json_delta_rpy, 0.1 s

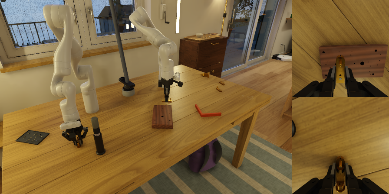R 362 -514 29, 1 0 -100, -33 -94 0, 17. L 413 54 125, 0 0 -100, 75 -66 -1, 17. Camera 1185 -617 687, -73 49 -48, 57 82 -3

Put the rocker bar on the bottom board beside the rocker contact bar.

{"right": {"grip": 0.11}, "left": {"position": {"x": -0.4, "y": -0.7, "z": -9.0}, "rotation": {"roll": 0.4, "pitch": -0.1, "yaw": 0.6}, "grip": 0.11}}
